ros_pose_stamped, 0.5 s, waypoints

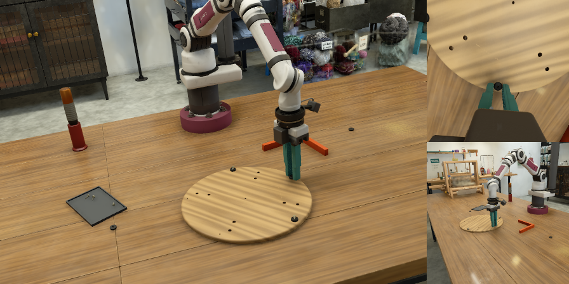R 467 107 32, 0 1 -100, -95 -31 -1, 15. Camera 1395 -280 634, -88 19 -45, 25 96 -10
pose: {position: {x: 0.4674, y: 0.1072, z: 0.0321}, orientation: {x: -0.808, y: 0.589, z: 0.004, w: 0.007}}
gripper: {position: 0.0155}

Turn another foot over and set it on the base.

pose: {position: {x: 0.4684, y: 0.1111, z: 0.0261}, orientation: {x: -0.808, y: 0.589, z: 0.005, w: 0.007}}
gripper: {position: 0.0136}
